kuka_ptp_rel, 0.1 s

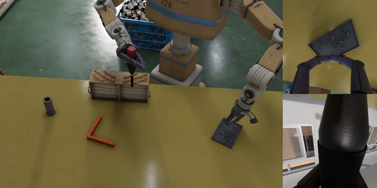R joints 70 9 -76 72 3 -9 -24, 615 103 1119, 64 76 3, -76 64 1, 0, tips 0 24 143, 0 31 158. L joints 77 61 -91 73 -74 6 -105, 378 467 808, -3 -15 -99, 89 -45 5, 0, tips 0 7 130, 0 -7 130. Torso joints 495. Base. Camera 1282 576 1781, -60 -39 -70, -56 83 1

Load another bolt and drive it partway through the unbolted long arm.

L: PTP_REL {A1 -1.46, A2 0.32, A3 2.91, A4 1.39, A5 0.91, A6 1.45, A7 8.94}
L: SET_index({index_x 0.0, index_y 1.0, index_z -1.0})
